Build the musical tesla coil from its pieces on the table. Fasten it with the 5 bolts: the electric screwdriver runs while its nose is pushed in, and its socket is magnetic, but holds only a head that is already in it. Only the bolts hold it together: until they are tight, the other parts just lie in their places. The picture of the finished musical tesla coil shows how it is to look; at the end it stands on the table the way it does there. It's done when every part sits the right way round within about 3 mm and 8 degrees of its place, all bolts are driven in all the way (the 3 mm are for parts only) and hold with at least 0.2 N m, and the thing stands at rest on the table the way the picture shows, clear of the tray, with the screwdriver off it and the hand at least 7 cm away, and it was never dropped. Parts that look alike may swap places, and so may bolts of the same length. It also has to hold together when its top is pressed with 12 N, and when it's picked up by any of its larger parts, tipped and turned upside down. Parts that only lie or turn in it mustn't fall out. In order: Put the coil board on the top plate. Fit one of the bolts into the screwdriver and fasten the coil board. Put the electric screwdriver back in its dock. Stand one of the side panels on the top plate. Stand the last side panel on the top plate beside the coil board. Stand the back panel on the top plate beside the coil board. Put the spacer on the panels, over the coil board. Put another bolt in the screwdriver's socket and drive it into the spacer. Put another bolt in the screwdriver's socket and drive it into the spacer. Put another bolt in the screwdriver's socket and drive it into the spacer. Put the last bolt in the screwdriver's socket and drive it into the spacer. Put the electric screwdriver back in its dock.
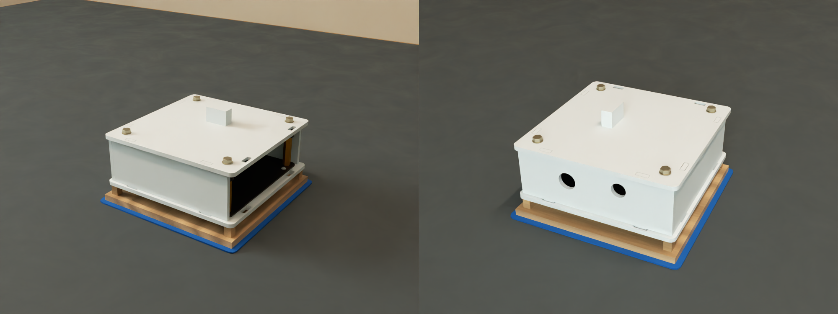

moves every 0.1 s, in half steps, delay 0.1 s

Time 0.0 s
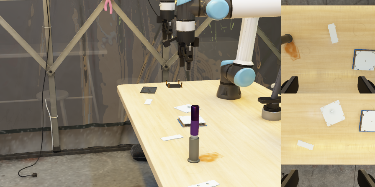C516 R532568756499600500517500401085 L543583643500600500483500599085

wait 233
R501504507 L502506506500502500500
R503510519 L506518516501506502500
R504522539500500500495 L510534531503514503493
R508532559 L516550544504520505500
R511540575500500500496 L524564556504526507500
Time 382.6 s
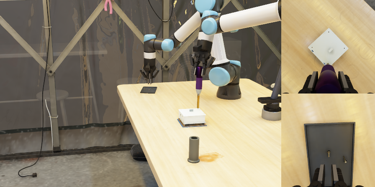C516 R511649854500600501402499518010 L569603709481596477418498557032

L502496499
L500494500
L498494501
hold
hold
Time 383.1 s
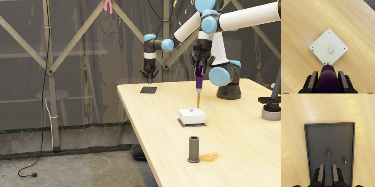C516 R511649854500600501402499518010 L569602709482595476418499557032

hold
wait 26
L500502500
L500508500
L500512500
L500510500
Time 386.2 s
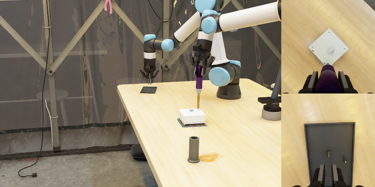C516 R511649854500600501402499518010 L569602709482595476418499557032

L500510500
hold
hold
L502508499
hold
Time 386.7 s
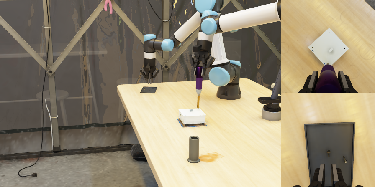C516 R511649854500600501402499518010 L569603709482595476418499557032

hold
hold
hold
hold
L500508500
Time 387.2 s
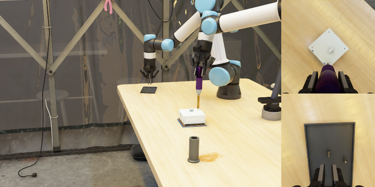C516 R511649854500600501402499518010 L569603709482595476418498557032

L500510500
hold
hold
hold
L500510500
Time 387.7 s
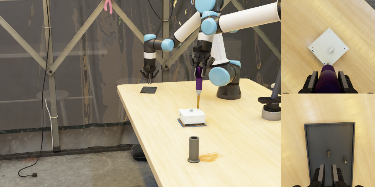C516 R511649854500600501402499518010 L569603709482595476418499557032

hold
hold
hold
hold
L500510497
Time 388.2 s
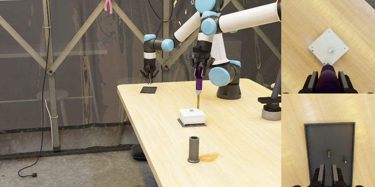C516 R511649854500600501402499518010 L569604709482595476418499557032

hold
hold
hold
hold
L500510500
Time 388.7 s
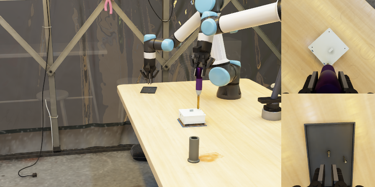C516 R511649854500600501402499518010 L569604709482596477418499557032

hold
hold
hold
hold
L502510499
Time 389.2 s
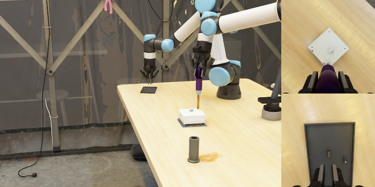C516 R511649854500600501402499518010 L569604709482595476418499557032

hold
hold
hold
hold
R500504500
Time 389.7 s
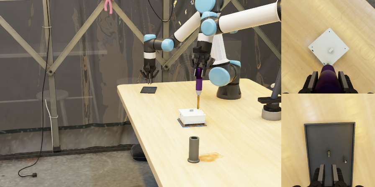C516 R511649854500600501402499518010 L569604709482595476418499557032

R500508500500498500500
R500512500500496500500
R497512500500494500500
R497512500 L502510499
R500512500500496500500
